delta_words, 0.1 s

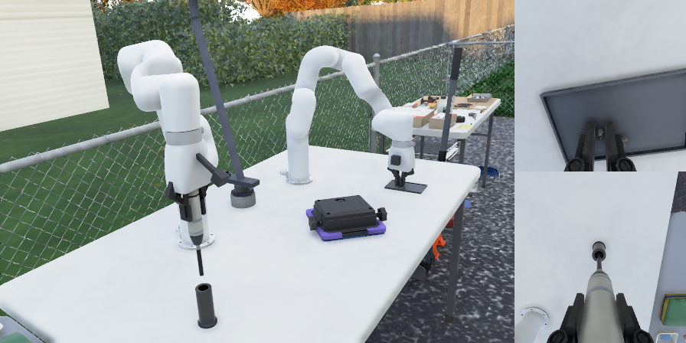R -169 370 871, 0 100 -2, -60 -1 -80, 34. L 549 647 1666, -1 100 1, 70 1 -71, 11. Camera 677, -2 32 95, 100 7 0

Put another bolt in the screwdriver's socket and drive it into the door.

R up 1 tipaway 0 close 34 L left 1 up 8 near 1
